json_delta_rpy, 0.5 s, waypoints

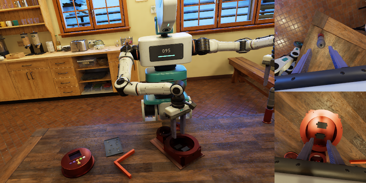R 464 13 116, 0 0 -100, 53 -85 0, 47. L 256 587 254, 0 -1 -100, 84 55 -1, 60. Base. Camera 1256 -121 718, -91 -7 -40, -3 99 -10

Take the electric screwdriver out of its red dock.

{"right": {"position": {"x": 0.3, "y": -0.1, "z": -0.8}}, "left": {"position": {"x": -7.5, "y": 15.7, "z": 5.0}, "rotation": {"roll": 0.4, "pitch": -0.1, "yaw": -2.4}}, "base": {"forward": -0.1, "left": 0.0, "turn_left": 0.0}}
